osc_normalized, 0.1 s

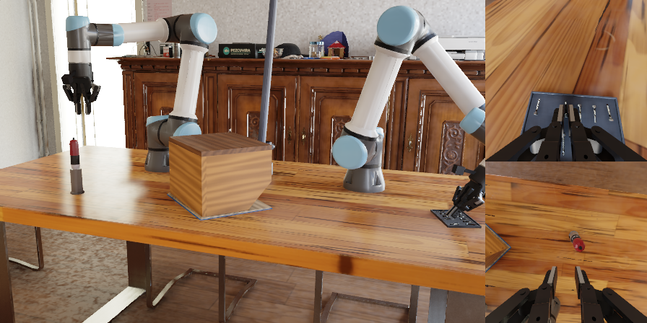R 480 -482 302, 0 0 -100, 11 -99 0, 27. L 337 717 30, 23 -57 -79, -93 -38 0, 6. Camera 1868 602 491, -92 -33 -22, -34 94 0

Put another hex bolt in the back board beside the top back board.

[0.000, 0.000, 0.000, 0.000, 0.000, 0.000, 0.36, 0.000, 0.002, 0.011, 0.000, 0.000, 0.000, 0.90]
